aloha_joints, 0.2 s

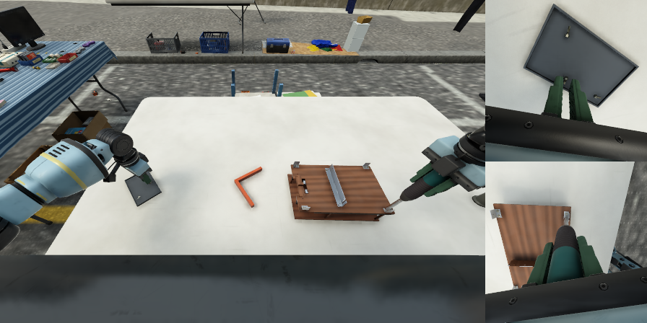R joints 95 86 -77 114 -91 90 -76, 378 -466 231, 0 -1 -100, -97 -24 0, 33. L joints 68 49 -60 80 66 -82 -6, 516 380 40, 0 0 -100, 52 86 0, 11. Torso joints 466. Base. Camera 149 0 618, 62 0 -78, 0 -100 0
[1.185, 0.857, -1.056, 1.396, 1.144, -1.436, -0.098, 0.10, 1.665, 1.503, -1.346, 1.995, -1.594, 1.575, -1.324, 0.30, 0.466, 0.000, 0.000, 0.000]

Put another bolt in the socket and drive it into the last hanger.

[1.185, 0.856, -1.056, 1.396, 1.144, -1.437, -0.098, 0.10, 1.664, 1.503, -1.347, 1.998, -1.596, 1.577, -1.320, 0.00, 0.466, 0.000, 0.000, 0.000]
